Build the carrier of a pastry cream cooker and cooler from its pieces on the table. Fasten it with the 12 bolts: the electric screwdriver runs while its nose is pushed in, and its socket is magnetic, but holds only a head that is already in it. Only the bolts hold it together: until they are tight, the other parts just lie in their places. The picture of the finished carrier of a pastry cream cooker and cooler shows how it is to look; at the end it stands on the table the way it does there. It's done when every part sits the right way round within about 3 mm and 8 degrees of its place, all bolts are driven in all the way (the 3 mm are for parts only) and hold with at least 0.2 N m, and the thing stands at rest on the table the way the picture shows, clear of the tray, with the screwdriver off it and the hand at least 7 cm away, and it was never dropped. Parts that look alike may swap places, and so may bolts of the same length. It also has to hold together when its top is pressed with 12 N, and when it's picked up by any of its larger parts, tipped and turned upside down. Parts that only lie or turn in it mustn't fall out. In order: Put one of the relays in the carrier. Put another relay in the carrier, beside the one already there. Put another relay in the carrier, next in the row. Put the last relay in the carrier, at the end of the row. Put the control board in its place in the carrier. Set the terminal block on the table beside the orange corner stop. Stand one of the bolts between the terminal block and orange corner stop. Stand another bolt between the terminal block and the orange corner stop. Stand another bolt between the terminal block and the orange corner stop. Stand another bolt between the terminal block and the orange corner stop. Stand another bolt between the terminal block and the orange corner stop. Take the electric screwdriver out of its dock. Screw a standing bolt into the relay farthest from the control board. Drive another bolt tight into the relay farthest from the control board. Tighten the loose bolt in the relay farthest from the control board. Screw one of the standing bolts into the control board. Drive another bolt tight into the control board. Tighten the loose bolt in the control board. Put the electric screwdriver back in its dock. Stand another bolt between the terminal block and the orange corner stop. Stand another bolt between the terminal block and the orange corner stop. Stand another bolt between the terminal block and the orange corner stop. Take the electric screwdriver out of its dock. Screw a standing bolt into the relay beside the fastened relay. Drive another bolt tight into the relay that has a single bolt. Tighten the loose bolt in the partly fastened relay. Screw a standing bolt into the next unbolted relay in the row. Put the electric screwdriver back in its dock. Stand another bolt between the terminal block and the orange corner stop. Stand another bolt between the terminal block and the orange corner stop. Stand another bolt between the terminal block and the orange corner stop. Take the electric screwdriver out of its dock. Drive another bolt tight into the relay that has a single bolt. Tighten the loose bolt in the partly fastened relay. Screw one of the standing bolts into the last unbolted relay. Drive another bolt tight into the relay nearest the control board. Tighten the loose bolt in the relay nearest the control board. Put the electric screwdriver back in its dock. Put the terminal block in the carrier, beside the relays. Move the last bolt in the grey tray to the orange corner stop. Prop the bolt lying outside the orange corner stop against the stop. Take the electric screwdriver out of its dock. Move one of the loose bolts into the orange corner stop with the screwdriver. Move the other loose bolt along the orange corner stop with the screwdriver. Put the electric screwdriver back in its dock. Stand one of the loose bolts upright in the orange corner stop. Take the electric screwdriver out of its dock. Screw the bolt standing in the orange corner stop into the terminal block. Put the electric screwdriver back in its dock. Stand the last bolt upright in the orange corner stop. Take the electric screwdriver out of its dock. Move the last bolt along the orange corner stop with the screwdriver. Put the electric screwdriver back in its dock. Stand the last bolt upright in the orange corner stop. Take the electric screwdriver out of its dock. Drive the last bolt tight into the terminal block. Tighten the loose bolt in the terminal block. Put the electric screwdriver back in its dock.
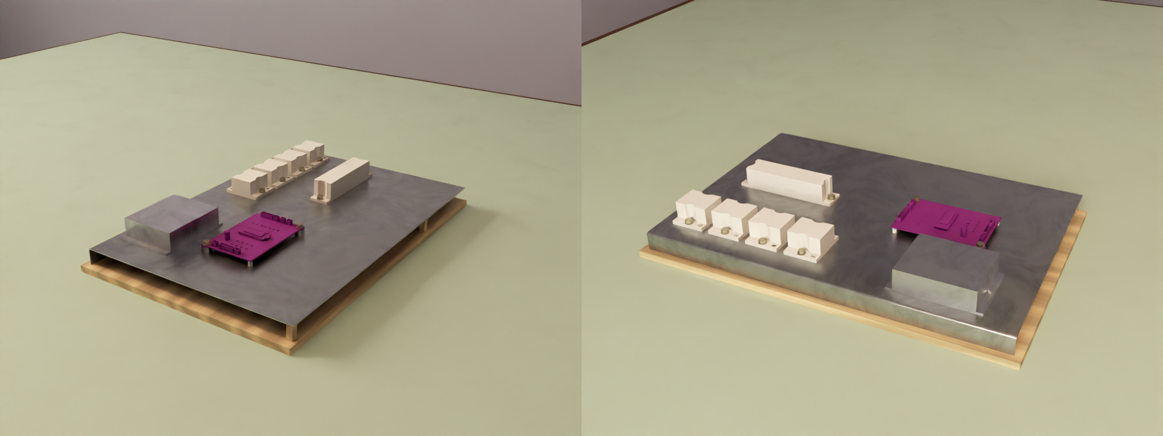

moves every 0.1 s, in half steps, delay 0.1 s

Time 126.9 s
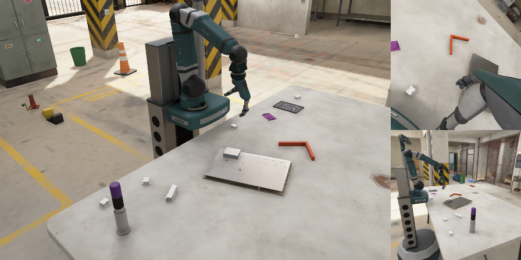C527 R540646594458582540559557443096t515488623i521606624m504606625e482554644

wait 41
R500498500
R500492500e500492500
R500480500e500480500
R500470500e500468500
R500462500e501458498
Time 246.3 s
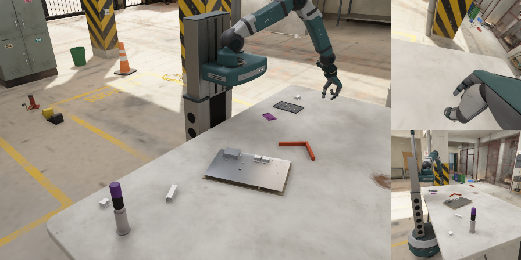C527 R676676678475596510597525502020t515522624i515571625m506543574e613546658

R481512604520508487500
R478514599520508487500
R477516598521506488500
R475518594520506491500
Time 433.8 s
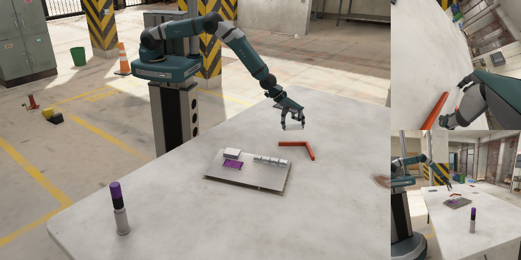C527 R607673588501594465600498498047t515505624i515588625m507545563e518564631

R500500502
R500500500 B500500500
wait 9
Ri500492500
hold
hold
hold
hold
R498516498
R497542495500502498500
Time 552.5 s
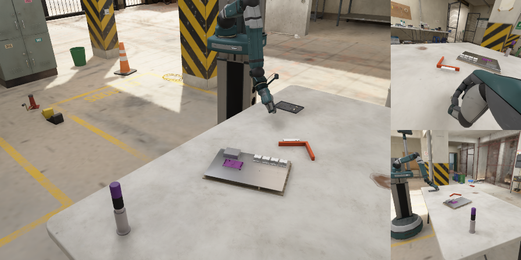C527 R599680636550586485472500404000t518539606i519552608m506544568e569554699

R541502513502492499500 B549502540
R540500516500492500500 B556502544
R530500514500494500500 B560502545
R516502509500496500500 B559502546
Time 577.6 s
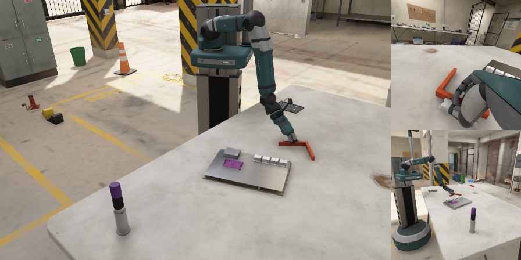C527 R611691582553585499497501400000t517540606i520549607m507544564e565565636

hold
Rm500501499
hold
hold
hold
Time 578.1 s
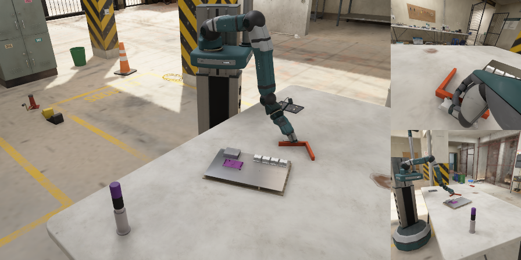C527 R611691582553585499497501400000t517540606i520549607m507545563e565565636

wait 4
R498498500
R496498500
R494498500
R494498500
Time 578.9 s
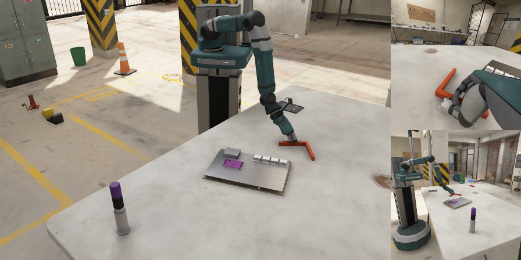C527 R610691583552585499497501400000t517540606i520549607m507545563e565564636

R494498500500502500500
R494498500
hold
R500498502
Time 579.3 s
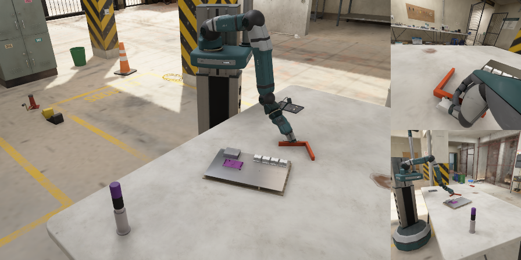C527 R609691583553585499496501400000t517540606i520549607m507545563e564564636

hold
hold
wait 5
R500498500
R494490500
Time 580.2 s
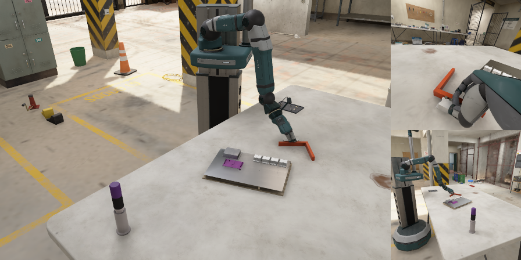C527 R609690583553585499496501400000t517540606i520549607m507545563e564564636

R488478502
R478474505500502500500
R470478507500504500500
R478486507
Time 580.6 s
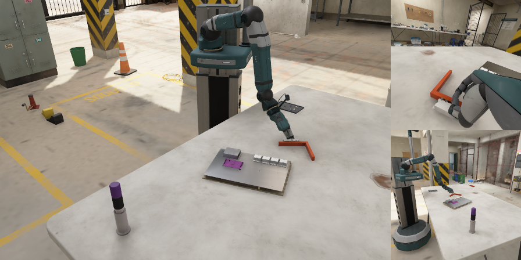C527 R605686583552585498495501400000t517540606i520549607m507545563e563560636

hold
hold
hold
hold
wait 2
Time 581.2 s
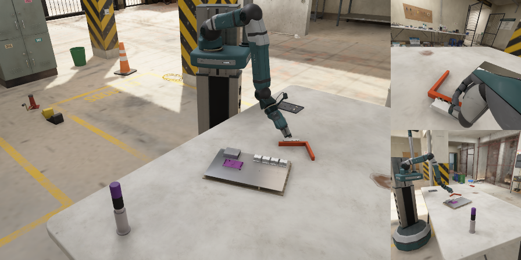C527 R604685584552585497494501400000t517540606i520549607m507545563e561557636

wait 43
R502498502
R517484515500494502500t502512493i502491493m500500502
R533468533500488504500t501503497i500501498m500499504
R550464552498480506500t500496501i499509501m500499509
R561470568498476508500t500495501m500499506
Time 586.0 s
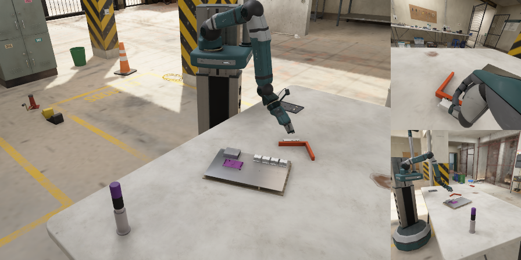C527 R610680591550587501503500400000t518540605i519552606m507544567e564552641

R565482576500474508500i499507502
R565494582500474508500m500500502
R565500584498472508500m500500502
R565498586498472506500
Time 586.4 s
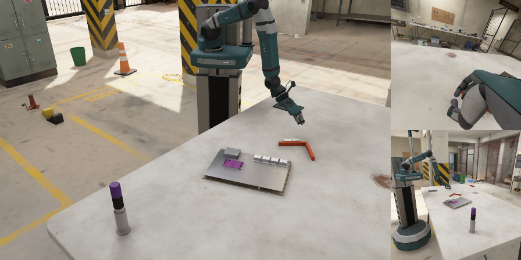C527 R623678608543590510523500403001t517535606i518559608m507543571e572548649

R563500588498472506500m500500502
R561504588498472506500m500500502
R555514580498474506500
R547524570498478506500
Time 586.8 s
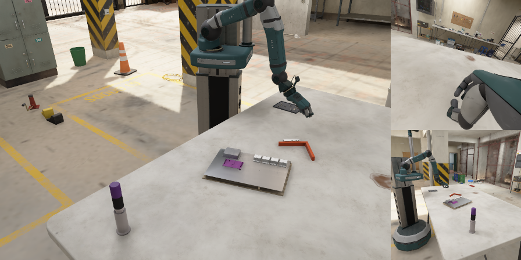C527 R635679626536592516542500409002t517535606i518559608m507543574e580548658

R532526555498484504500
R520522539498488502500
R509512522
hold
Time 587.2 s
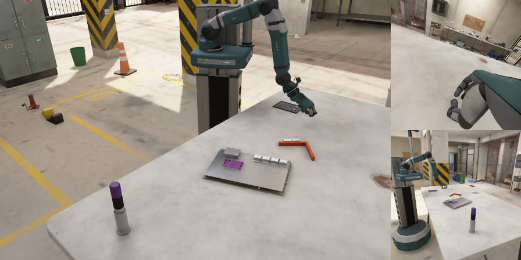C527 R640684634532593519550500414002t517535606i518559608m507543574e584551661

hold
hold
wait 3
B498500500
B489500500
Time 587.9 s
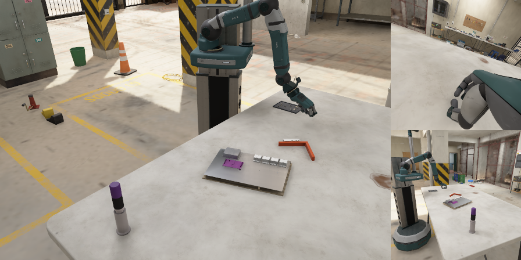C527 R640684634532593519550500414002t517535606i518559608m507543574e585552662

B474500500
B463500499
B462500499
B472500499
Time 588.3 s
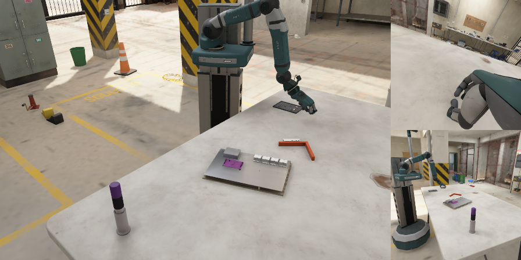C527 R643684644532593519550500414002t517535606i518559608m507543574e587552671

B487500499
R498500494 B493500496
R494500490502502500500 B487500489
R489500486500504500500 B476500481
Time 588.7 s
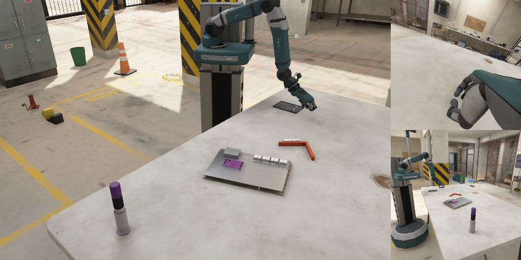C527 R644684650533593519549500413002t517535606i518559608m507543574e589552679

R483498483500506500500 B466501474
R476500478500506500500 B458501466
R476500476500506500500 B451502461
R478500481500506500500 B444502456
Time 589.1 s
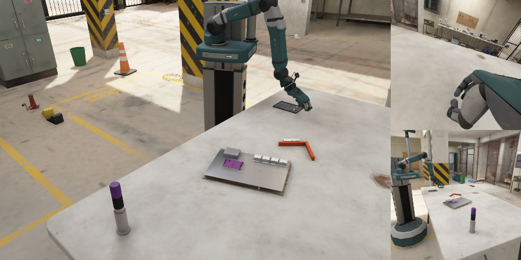C527 R639684651534593515539500408002t517535606i518559608m507543574e588552684

R482498487500504500500 B439503453
R484500489500504500500 B435503450
R483500489500504500500 B432503449
R490500494 B432503448
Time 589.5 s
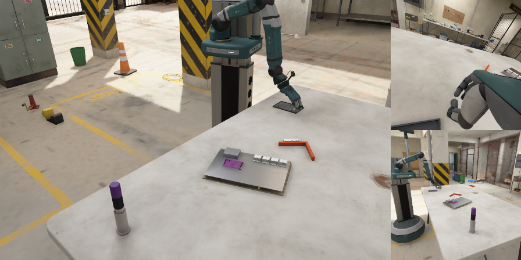C527 R630684659537593508520500402002t517535606i518559608m507543574e588551704

R494500495 B433503447
B434503449
R503500501 B438503452
R508500503500498500500 B443503456
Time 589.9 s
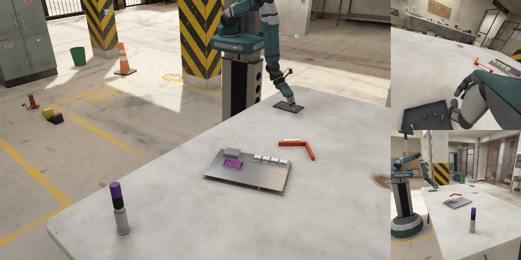C527 R627684670537593501503500400002t517535606i518559608m507543574e592551721

R511500504 B449502461
R518500504500496500500 B456502468
R525500507500494500500 B465501473
R526500508500494500500 B473501480
